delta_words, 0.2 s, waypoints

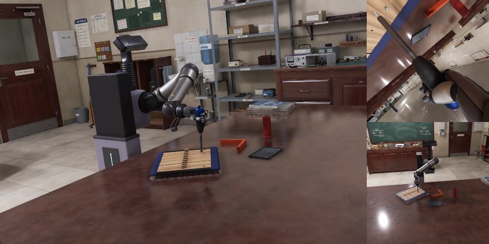R 46 333 1606, 28 13 -95, 96 4 28, 0, tips 15 48 98, 21 40 99, 4 31 100, -9 38 95. Base. Camera 526, -2 20 98, 99 11 0

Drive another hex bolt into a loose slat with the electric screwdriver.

R right 0 tipaway 0t507515492i496497499m500496497r500500501 B500500500
